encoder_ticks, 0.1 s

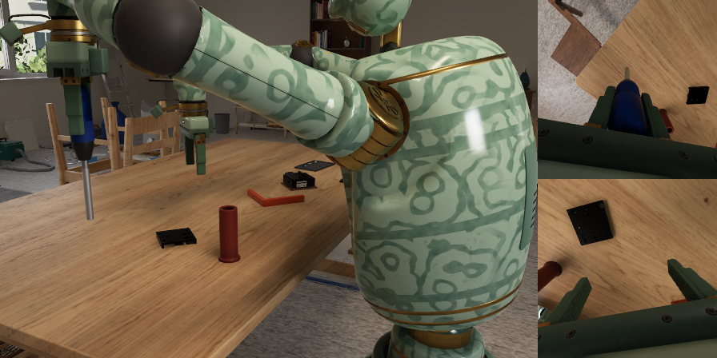R joints 122 9 -111 70 -97 96 -22, 596 -48 163, 0 0 -100, 74 -67 0, 106. L joints 150 58 -116 91 -115 131 13, 502 379 321, 0 1 -100, 50 -86 -1, 34. Torso joints 209. Base. Camera -90 920 427, 43 -87 -25, -89 -45 0
3432,2155,789,2840,946,3142,1797,106,3753,2712,731,3085,740,3538,2196,34,209,0,0,2048

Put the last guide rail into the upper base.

3432,2157,789,2842,946,3142,1797,106,3753,2712,732,3084,741,3540,2196,0,210,0,32,2048
